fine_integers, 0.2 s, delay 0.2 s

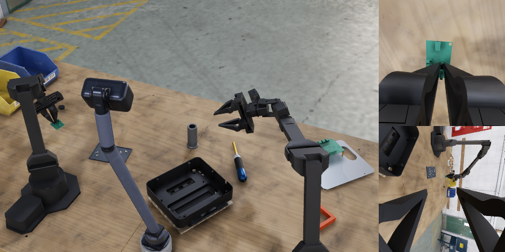R 405 -47 262, -25 91 -34, -9 33 94, 47. L 347 663 62, 8 -17 -98, -91 40 -14, 4. Camera -810 -521 1282, 70 34 -63, 42 -91 -2
40486,-4741,26163,3212,-24360,-17027,4727,34656,66290,6221,16874,-26014,2930,375

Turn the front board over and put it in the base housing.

40390,-4131,25896,3213,-24359,-17046,4766,35085,57791,8362,13331,-26728,7212,105
